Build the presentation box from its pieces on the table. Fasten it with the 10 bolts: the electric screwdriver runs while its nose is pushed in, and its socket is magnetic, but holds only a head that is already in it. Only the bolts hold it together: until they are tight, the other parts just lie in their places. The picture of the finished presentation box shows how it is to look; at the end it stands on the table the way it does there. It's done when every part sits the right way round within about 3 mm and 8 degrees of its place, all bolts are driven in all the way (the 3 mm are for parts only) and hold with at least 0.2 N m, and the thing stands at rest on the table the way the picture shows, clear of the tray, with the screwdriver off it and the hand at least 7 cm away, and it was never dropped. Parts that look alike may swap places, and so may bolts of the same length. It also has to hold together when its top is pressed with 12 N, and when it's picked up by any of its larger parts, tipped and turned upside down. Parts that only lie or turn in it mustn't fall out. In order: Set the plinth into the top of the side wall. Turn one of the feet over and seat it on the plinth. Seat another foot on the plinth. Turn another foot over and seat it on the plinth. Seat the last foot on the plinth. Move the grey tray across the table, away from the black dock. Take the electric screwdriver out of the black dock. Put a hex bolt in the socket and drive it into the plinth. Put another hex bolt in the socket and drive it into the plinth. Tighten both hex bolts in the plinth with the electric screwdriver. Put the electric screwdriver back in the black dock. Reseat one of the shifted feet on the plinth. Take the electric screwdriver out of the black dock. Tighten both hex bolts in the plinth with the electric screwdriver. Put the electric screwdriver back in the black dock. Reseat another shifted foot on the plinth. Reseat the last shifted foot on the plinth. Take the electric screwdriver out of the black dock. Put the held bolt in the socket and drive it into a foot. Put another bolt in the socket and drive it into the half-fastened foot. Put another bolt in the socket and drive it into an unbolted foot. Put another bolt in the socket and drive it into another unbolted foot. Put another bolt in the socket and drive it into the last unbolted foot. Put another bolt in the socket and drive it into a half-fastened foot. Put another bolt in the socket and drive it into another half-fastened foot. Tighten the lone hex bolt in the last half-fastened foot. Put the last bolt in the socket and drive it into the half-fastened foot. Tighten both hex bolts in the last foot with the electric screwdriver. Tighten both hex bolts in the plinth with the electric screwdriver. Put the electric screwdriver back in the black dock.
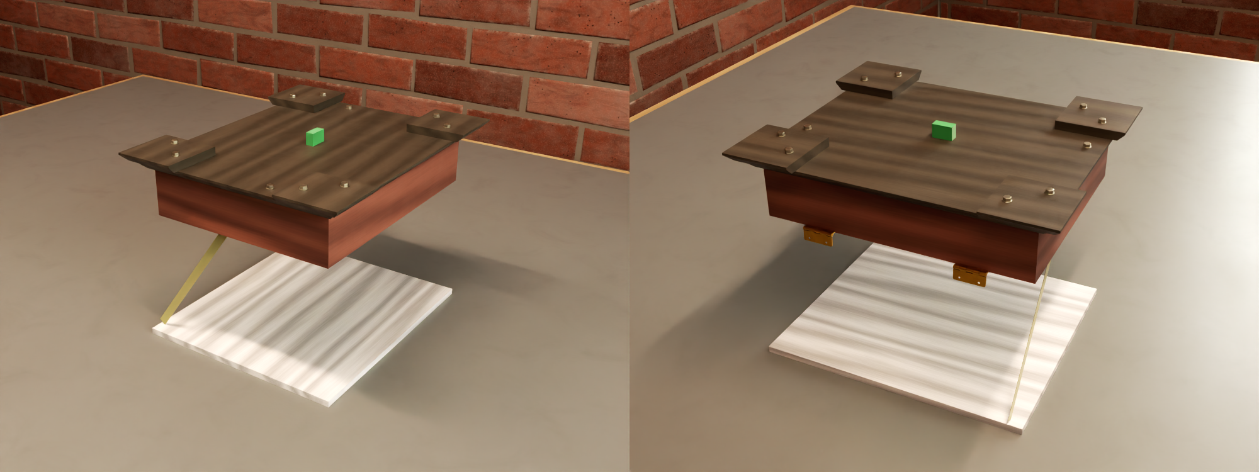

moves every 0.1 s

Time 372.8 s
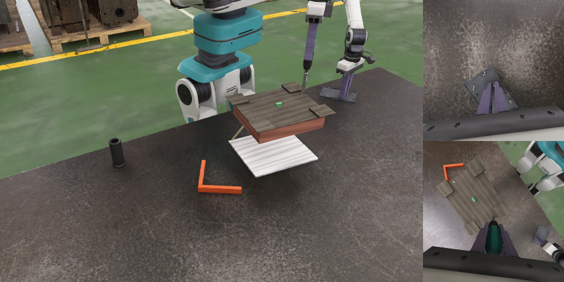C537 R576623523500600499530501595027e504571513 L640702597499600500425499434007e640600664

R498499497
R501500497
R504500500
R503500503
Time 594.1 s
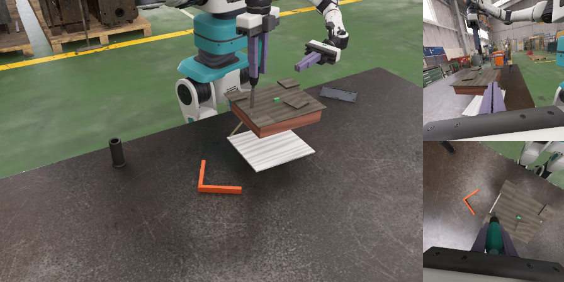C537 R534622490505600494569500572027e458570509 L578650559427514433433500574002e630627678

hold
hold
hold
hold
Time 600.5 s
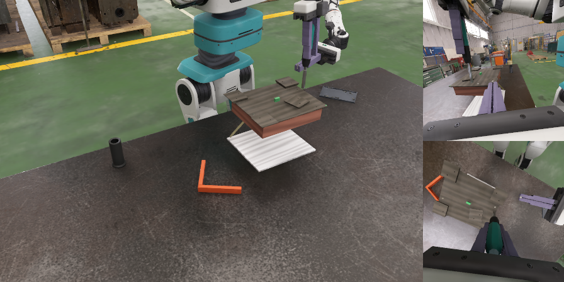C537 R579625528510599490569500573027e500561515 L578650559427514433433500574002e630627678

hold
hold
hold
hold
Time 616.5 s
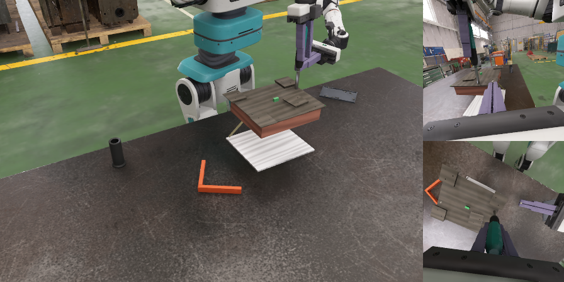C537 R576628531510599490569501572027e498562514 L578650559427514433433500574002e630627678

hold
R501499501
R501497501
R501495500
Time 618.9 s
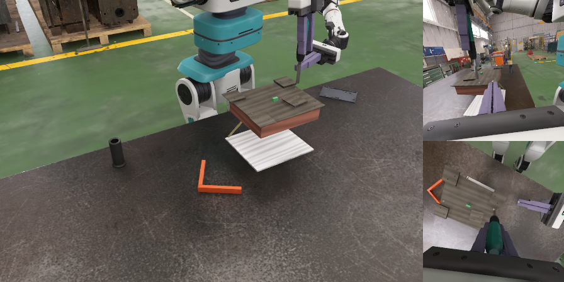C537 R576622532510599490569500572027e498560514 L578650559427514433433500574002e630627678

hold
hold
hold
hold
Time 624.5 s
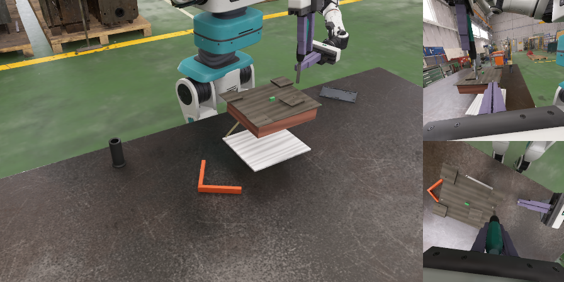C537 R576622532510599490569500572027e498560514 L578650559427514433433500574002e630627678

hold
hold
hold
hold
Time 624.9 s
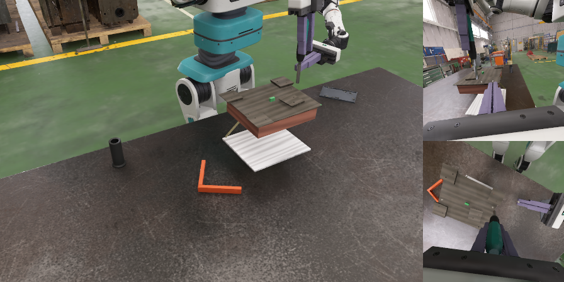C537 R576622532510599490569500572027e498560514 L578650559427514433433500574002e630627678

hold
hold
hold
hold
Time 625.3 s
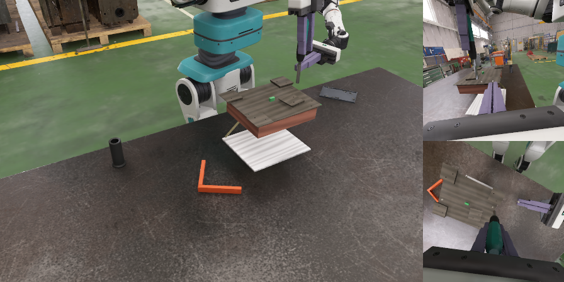C537 R576622532510599490569500572027e498560514 L578650559427514433433500574002e630627678

hold
hold
hold
hold
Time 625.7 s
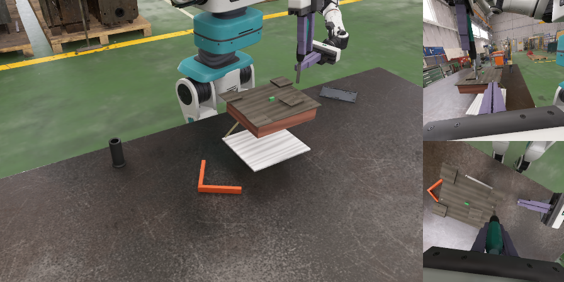C537 R576622532510599490569500572027e498560514 L578650559427514433433500574002e630627678

hold
hold
hold
hold
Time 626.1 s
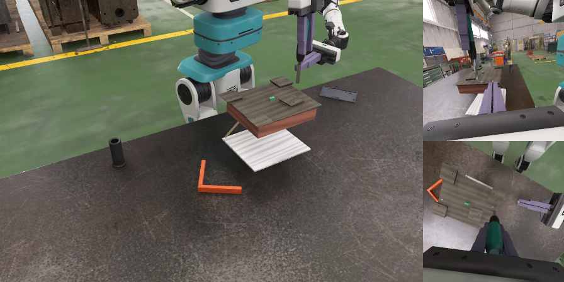C537 R576622532510599490569500572027e498560514 L578650559427514433433500574002e630627678

hold
hold
hold
hold
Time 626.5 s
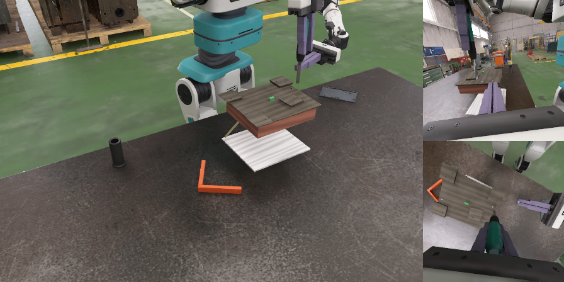C537 R576622532510599490569500572027e498560514 L578650559427514433433500574002e630627678

hold
hold
hold
hold
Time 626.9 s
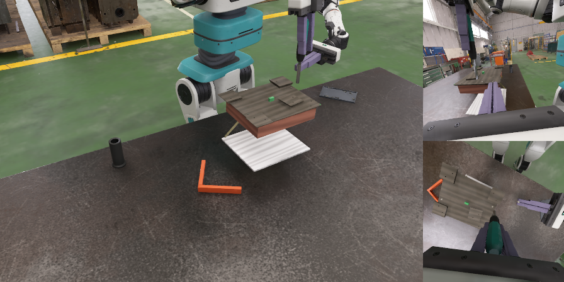C537 R576622532510599490569500572027e498560514 L578650559427514433433500574002e630627678

hold
hold
hold
hold
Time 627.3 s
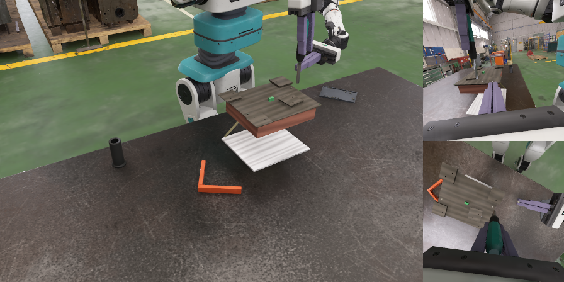C537 R576622532510599490569500572027e498560514 L578650559427514433433500574002e630627678

hold
hold
hold
hold
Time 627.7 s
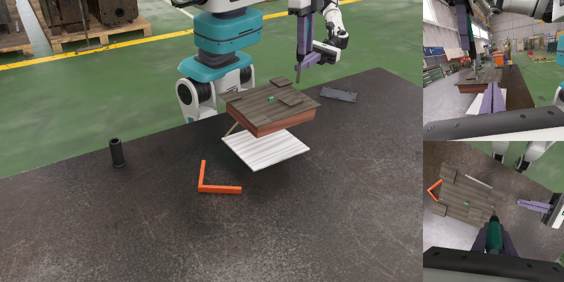C537 R576622532510599490569500572027e498560514 L578650559427514433433500574002e630627678

hold
hold
hold
hold
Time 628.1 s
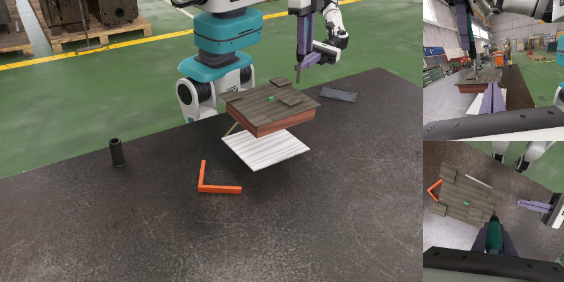C537 R576622532510599490569500572027e498560514 L578650559427514433433500574002e630627678

hold
hold
hold
hold
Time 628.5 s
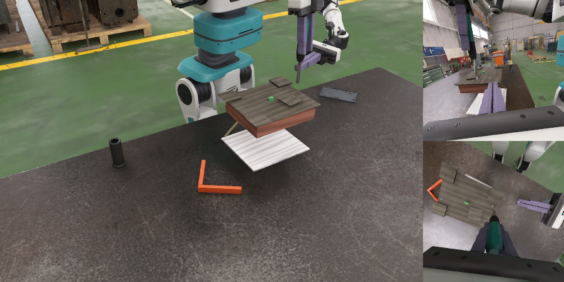C537 R576622532510599490569500572027e498560514 L578650559427514433433500574002e630627678

hold
hold
hold
hold
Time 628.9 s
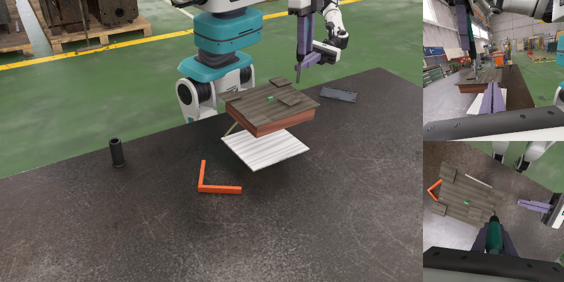C537 R576622532510599490569500572027e498560514 L578650559427514433433500574002e630627678

hold
hold
hold
hold
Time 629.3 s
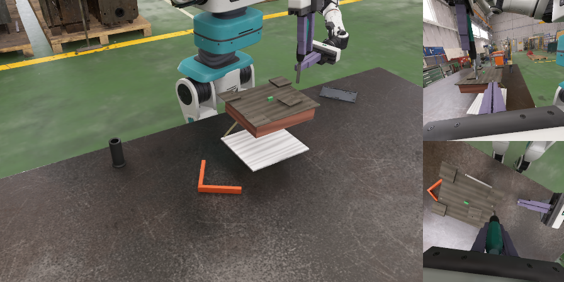C537 R576622532510599490569500572027e498560514 L578650559427514433433500574002e630627678

hold
hold
hold
hold
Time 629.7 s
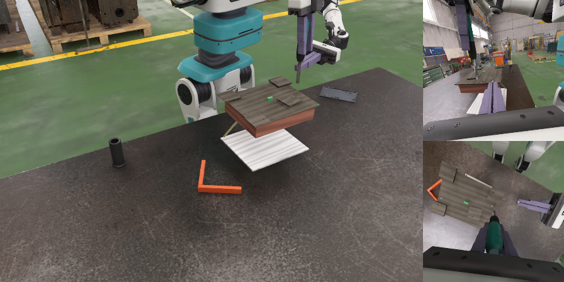C537 R576622532510599490569500572027e498560514 L578650559427514433433500574002e630627678

hold
hold
hold
hold
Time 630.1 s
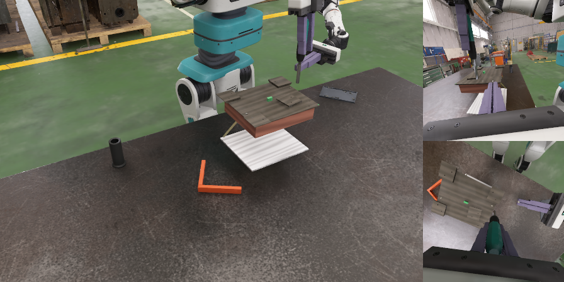C537 R576622532510599490569500572027e498560514 L578650559427514433433500574002e630627678

hold
hold
hold
hold
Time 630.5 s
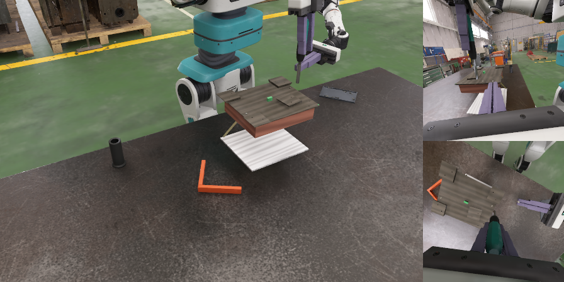C537 R576622532510599490569500572027e498560514 L578650559427514433433500574002e630627678

hold
hold
hold
hold
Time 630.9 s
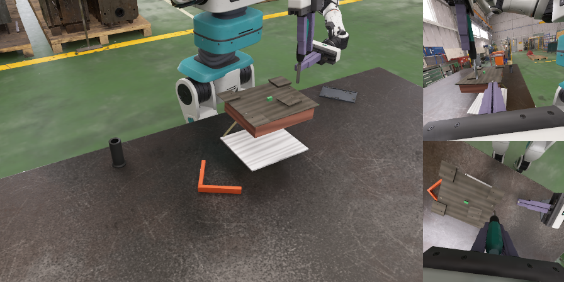C537 R576622532510599490569500572027e498560514 L578650559427514433433500574002e630627678

hold
hold
hold
hold
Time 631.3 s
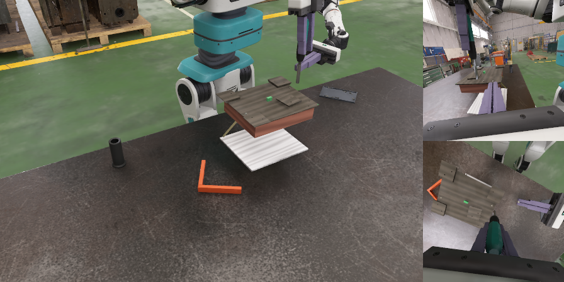C537 R576622532510599490569500572027e498560514 L578650559427514433433500574002e630627678

hold
hold
hold
hold
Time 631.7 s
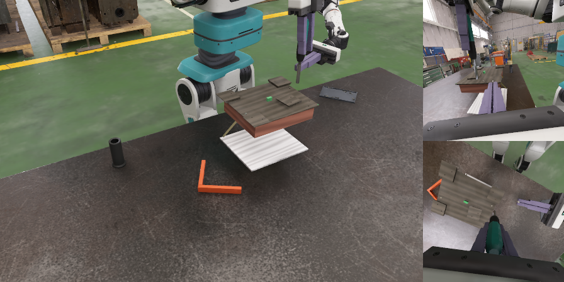C537 R576622532510599490569500572027e498560514 L578650559427514433433500574002e630627678

hold
hold
hold
hold
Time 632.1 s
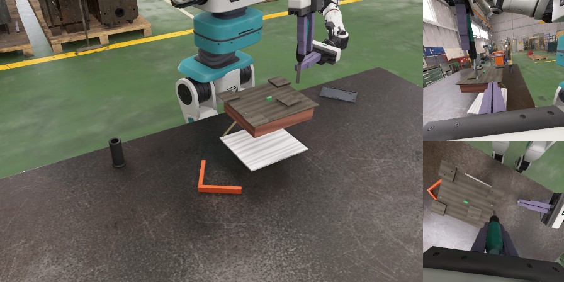C537 R576622532510599490569500572027e498560514 L578650559427514433433500574002e630627678

hold
hold
hold
hold
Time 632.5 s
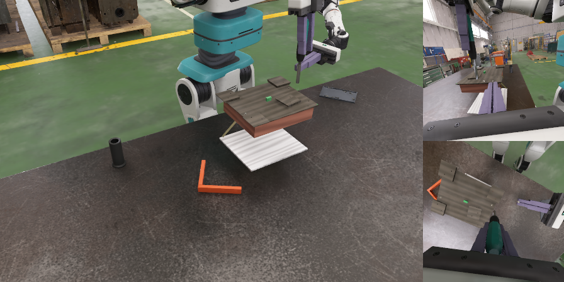C537 R576622532510599490569500572027e498560514 L578650559427514433433500574002e630627678

hold
hold
hold
hold
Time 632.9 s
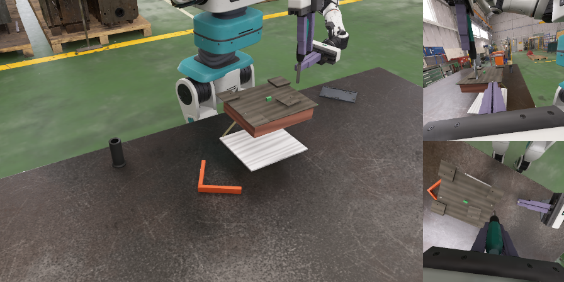C537 R576622532510599490569500572027e498560514 L578650559427514433433500574002e630627678

hold
hold
hold
hold
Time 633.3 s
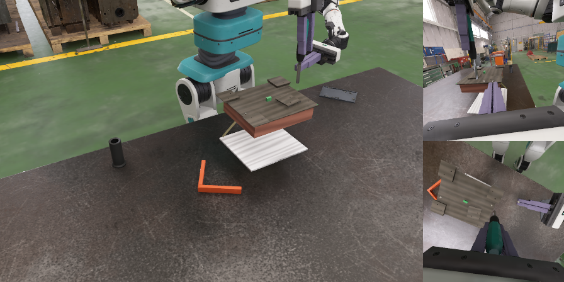C537 R576622532510599490569500572027e498560514 L578650559427514433433500574002e630627678

hold
hold
hold
hold
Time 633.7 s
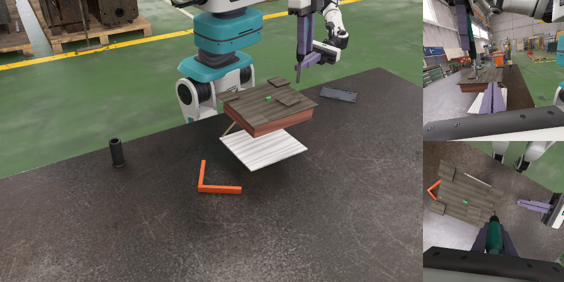C537 R576622532510599490569500572027e498560514 L578650559427514433433500574002e630627678

hold
hold
hold
hold
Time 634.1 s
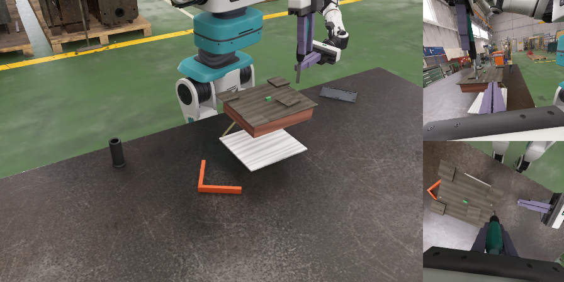C537 R576622532510599490569500572027e498560514 L578650559427514433433500574002e630627678

hold
hold
hold
hold
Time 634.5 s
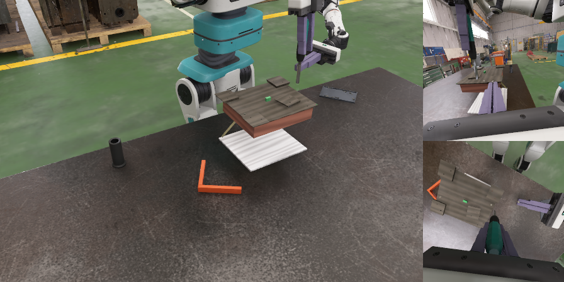C537 R576622532510599490569500572027e498560514 L578650559427514433433500574002e630627678

hold
hold
hold
hold
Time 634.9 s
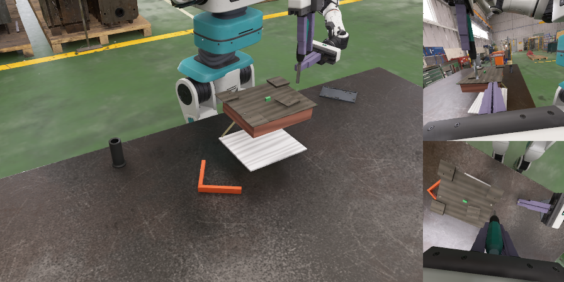C537 R576622532510599490569500572027e498560514 L578650559427514433433500574002e630627678

hold
hold
hold
hold
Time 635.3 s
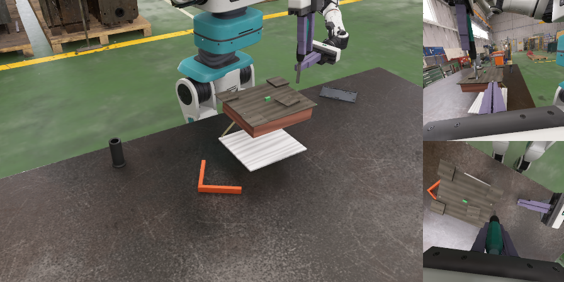C537 R576622532510599490569500572027e498560514 L578650559427514433433500574002e630627678

hold
hold
hold
hold
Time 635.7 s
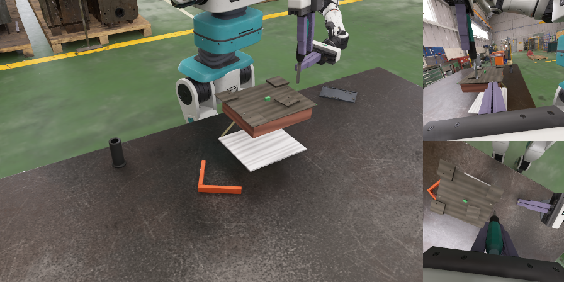C537 R576622532510599490569500572027e498560514 L578650559427514433433500574002e630627678

hold
hold
hold
hold
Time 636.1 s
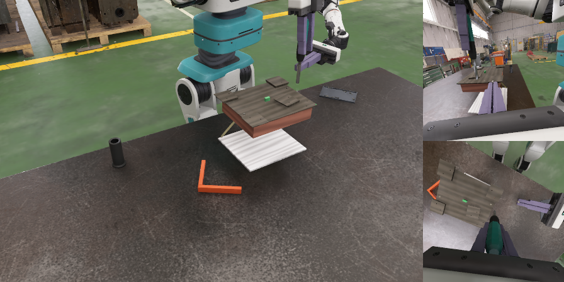C537 R576622532510599490569500572027e498560514 L578650559427514433433500574002e630627678

hold
hold
hold
hold
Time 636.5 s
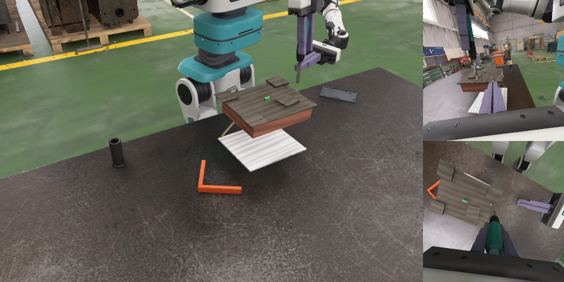C537 R576622532510599490569500572027e498560514 L578650559427514433433500574002e630627678

hold
hold
hold
hold
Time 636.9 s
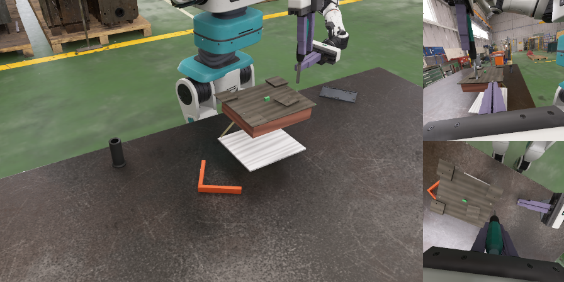C537 R576622532510599490569500572027e498560514 L578650559427514433433500574002e630627678

hold
hold
hold
hold
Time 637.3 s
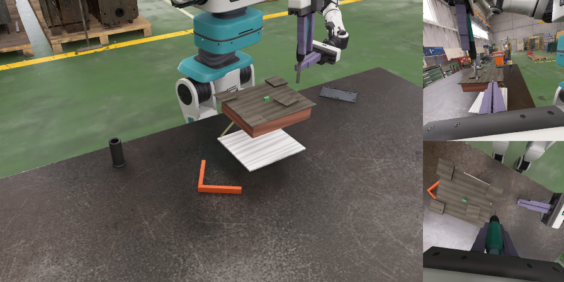C537 R576622532510599490569500572027e498560514 L578650559427514433433500574002e630627678

hold
hold
hold
hold
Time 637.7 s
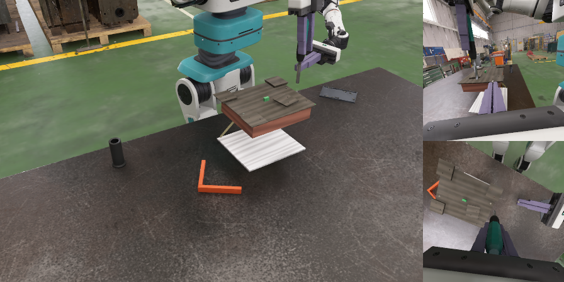C537 R576622532510599490569500572027e498560514 L578650559427514433433500574002e630627678

hold
hold
hold
hold
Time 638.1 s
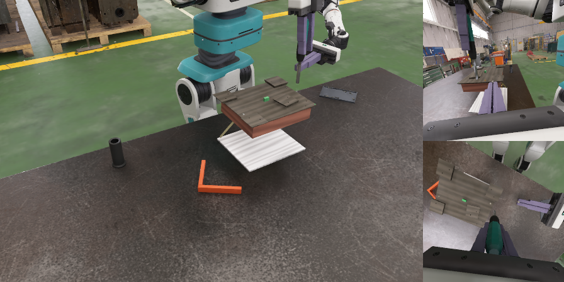C537 R576622532510599490569500572027e498560514 L578650559427514433433500574002e630627678

hold
hold
hold
hold
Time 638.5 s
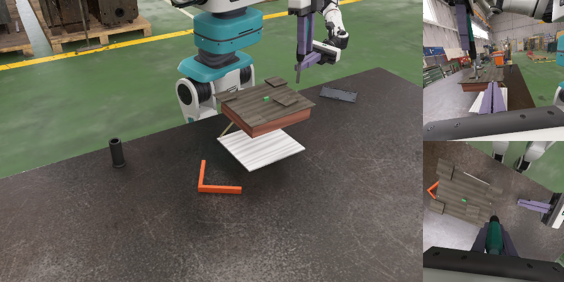C537 R576622532510599490569500572027e498560514 L578650559427514433433500574002e630627678

hold
hold
hold
hold
